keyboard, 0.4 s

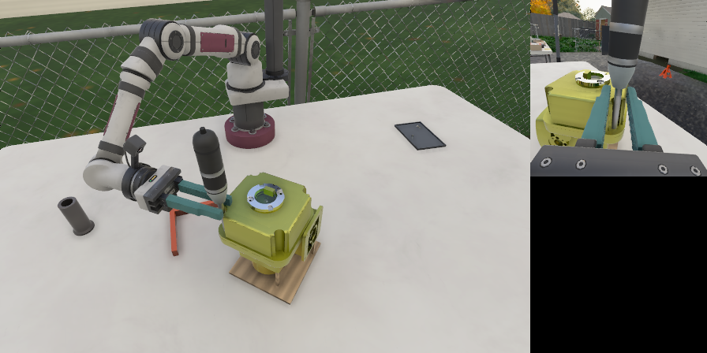R -88 356 340, 93 4 -36, -36 0 -93, 22. Camera 561, -2 65 76, 100 4 0

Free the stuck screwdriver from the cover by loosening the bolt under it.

> d1 e17
